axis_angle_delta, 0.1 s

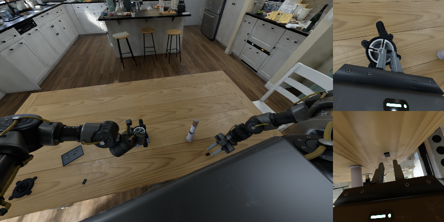R 244 -362 798, -4 74 -67, -100 -5 0, 26. L 469 12 881, 56 -35 -75, -53 -85 0, 14. Base. Camera 121 -26 1486, 59 -22 -78, -35 -94 0

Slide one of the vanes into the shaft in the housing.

left position: -0.3 -0.5 0.0; gripper: 0.0
